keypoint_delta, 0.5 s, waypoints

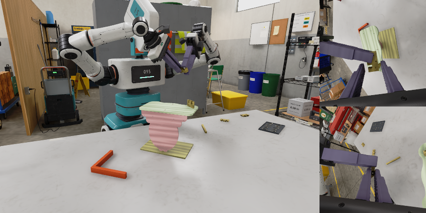R 88 84 948, 63 66 39, -34 70 -63, 9. L 120 84 943, -33 71 -62, 34 71 62, 43. Base. Camera 409, 0 27 96, 100 0 0

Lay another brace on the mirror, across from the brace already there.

R494502497496513485500499496 L512480521504505506499497496
